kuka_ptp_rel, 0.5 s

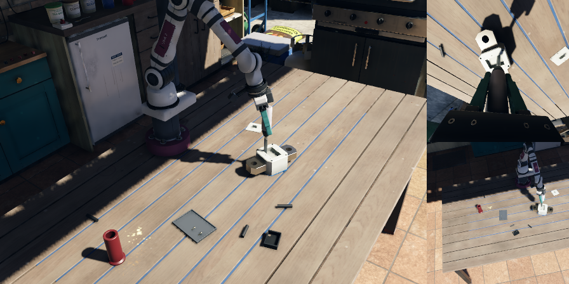R joints -9 18 117 4 38 -52, 383 94 153, 20 16 -97, -65 76 0, 33. Camera 943 -900 860, -52 65 -56, 80 60 -4

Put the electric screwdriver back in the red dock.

PTP_REL {A1 7.13, A2 -7.07, A3 0.00, A4 -3.68, A5 9.17, A6 -5.20}
GRIP(0.0)
